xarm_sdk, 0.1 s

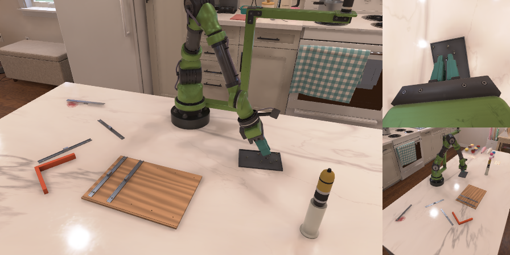R 179 338 42, -8 49 -87, 99 16 0, 11. Camera 988 351 632, -79 -28 -54, -33 95 -1
arm.set_servo_cartesian([178.7, 338.3, 41.9, -179.8, -29.9, 99.4])
arm.set_gripper_position(98)

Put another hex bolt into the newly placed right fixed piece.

arm.set_servo_cartesian([178.5, 339.3, 41.0, -179.9, -29.9, 99.8])
